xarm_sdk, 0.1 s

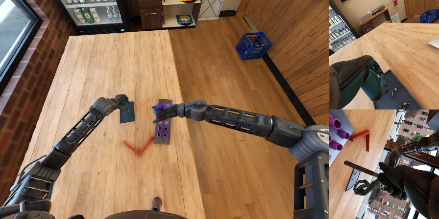R 463 94 193, 59 75 -29, -78 62 0, 0, tips 65 95 79, 21 29 72, 5 27 64, -12 30 64. L 526 297 24, 0 -13 -99, -99 -11 1, 0, tips 18 -39 106, 19 -52 108, 6 -45 63, -10 -43 56. Base. Head 7 66. Camera 220 7 707, 41 5 -91, 12 -99 0
right.set_servo_cartesian([462.8, 94.0, 192.7, 179.3, 73.0, -129.1])
right.set_gripper_position(0)
right.move_thumb(65.3, 95.4, 78.9)
right.move_index(21.0, 29.4, 71.8)
right.move_middle(4.8, 26.7, 64.0)
right.move_ring(-11.6, 29.7, 63.8)
left.set_servo_cartesian([525.7, 297.4, 24.0, 179.3, -7.3, -83.8])
left.set_gripper_position(0)
left.move_thumb(17.8, -39.3, 105.7)
left.move_index(19.4, -52.1, 107.5)
left.move_middle(6.3, -44.6, 62.8)
left.move_ring(-9.8, -42.7, 56.0)
base.move(0.0, 0.0, 0.0)
head.move(7.0, 65.6)

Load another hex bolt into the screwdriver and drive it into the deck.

right.set_servo_cartesian([462.8, 94.4, 193.1, 179.3, 72.7, -129.1])
right.move_thumb(64.4, 95.7, 79.4)
right.move_index(21.2, 30.0, 67.2)
right.move_middle(4.9, 30.1, 60.4)
right.move_ring(-11.6, 32.1, 58.9)
left.set_servo_cartesian([516.7, 296.6, 35.4, 177.9, -13.9, -92.6])
left.move_thumb(18.1, -43.6, 103.8)
left.move_index(19.9, -47.9, 105.4)
left.move_middle(6.3, -44.4, 62.9)
left.move_ring(-9.8, -41.9, 56.5)
